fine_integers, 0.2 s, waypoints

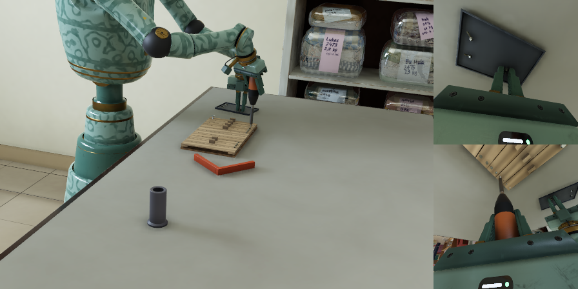R 550 -4 155, 23 39 -89, -87 50 -1, 37. L 455 216 17, -1 0 -100, 100 -3 -1, 11. Base. Camera 902 -1881 643, -23 91 -34, 96 27 6
55018,-439,15460,-13641,23440,3197,3699,45452,21584,1727,-22485,-21887,77,1120,0,0,0

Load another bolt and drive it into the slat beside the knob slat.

55000,-455,15560,-13639,23437,3195,18,45402,21336,1676,-22488,-21884,80,1120,0,-2,0
